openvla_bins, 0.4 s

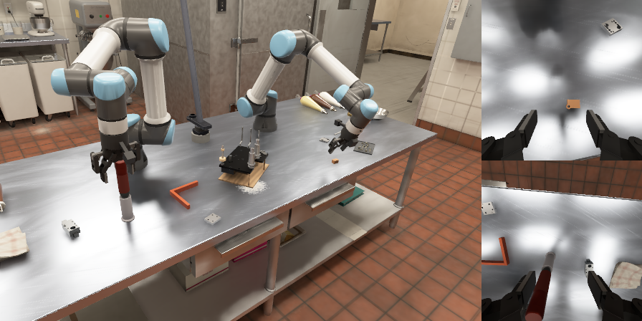R -366 38 1018, -11 84 53, -73 30 -61, 75. L 461 -55 1623, -26 59 77, 88 -18 44, 71. Camera 775, 4 -89 -46

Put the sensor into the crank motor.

73 168 157 133 123 129 225 144 140 141 135 128 133 213
